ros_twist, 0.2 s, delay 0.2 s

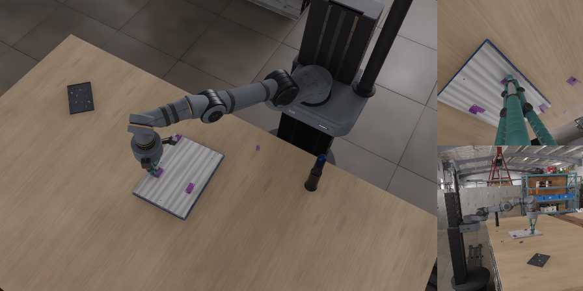R 629 -337 32, -3 1 -100, 5 -100 -1, 5. Base. Camera 1207 264 1475, -46 -27 -84, -52 85 2

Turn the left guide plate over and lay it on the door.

twist: {linear: {x: 0.000, y: 0.000, z: 0.000}, angular: {x: 0.00, y: 0.00, z: 0.00}}
gripper: {position: 0.013}
cmd_vel: {linear: {x: 0.000, y: 0.000}, angular: {z: 0.00}}
